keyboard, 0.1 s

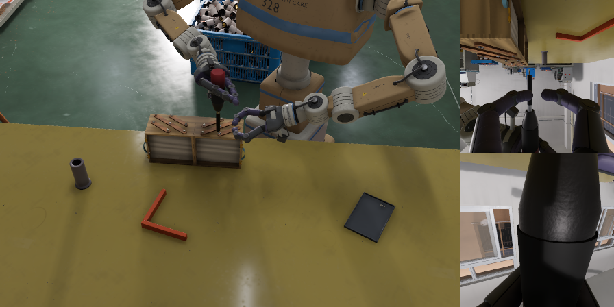R -11 688 889, 26 -1 -97, 97 -2 26, 0, tips 0 24 142, 0 31 157. L 14 824 943, -95 32 4, -3 3 -100, 12, tips 0 14 130, 0 -14 130. Base. Camera 1781, 1 70 71, 100 -1 0

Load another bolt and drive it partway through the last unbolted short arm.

R> d2 f4 w9 L> d6 r5 w13 q1 l4
